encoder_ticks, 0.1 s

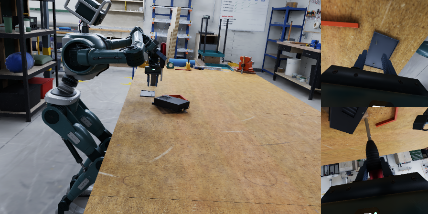R joints 95 24 -71 118 -128 97 -105, 487 -23 285, 77 14 -62, -17 98 0, 33. L joints 100 46 -104 110 -86 81 -22, 429 182 73, 0 -1 -100, -99 -10 0, 43. Torso joints 276. Base. Camera 431 -1713 511, 3 95 -30, 100 -1 6
3134,2324,1238,3387,596,3151,854,33,3184,2576,865,3303,1075,2966,1803,43,276,0,0,2048

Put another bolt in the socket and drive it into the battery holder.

3134,2324,1239,3388,596,3152,855,0,3180,2570,865,3305,1067,2962,2048,41,277,0,0,2048
